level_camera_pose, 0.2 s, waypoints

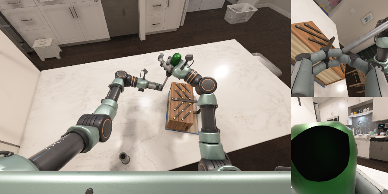R 67 370 471, -75 -15 64, 64 4 77, 0, tips 0 6 137, 12 -30 59, -12 -31 60. L 97 555 430, 98 16 -14, 2 -73 -68, 0, tips 0 6 128, 12 -4 129, -12 -5 130. Base. Head 0 56. Camera 785, 0 83 56, 100 0 0
R517592368425485564564504577000t500500500i500500500m500500500 L524639357598516486502427432000t500500500i500500500m500500500 B500500500 E500500

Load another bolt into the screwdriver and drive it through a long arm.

R517592368425485564564505577000t500508496i496542462m504542460 L524638358m500501500
